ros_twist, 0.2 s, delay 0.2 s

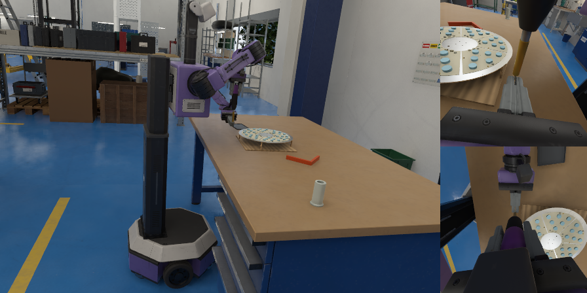R 357 131 259, -4 7 -100, 99 12 -3, 35. L 356 127 77, -8 -95 -30, -100 8 0, 2. Base. Camera -311 -1701 523, 30 91 -29, 95 -29 8

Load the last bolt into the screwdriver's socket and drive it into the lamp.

right_twist: {linear: {x: 0.000, y: 0.000, z: 0.041}, angular: {x: 0.00, y: 0.00, z: 0.00}}
right_gripper: {position: 0.000}
left_twist: {linear: {x: 0.000, y: 0.000, z: 0.000}, angular: {x: 0.00, y: 0.00, z: 0.00}}
left_gripper: {position: 0.000}
cmd_vel: {linear: {x: 0.000, y: 0.000}, angular: {z: 0.00}}
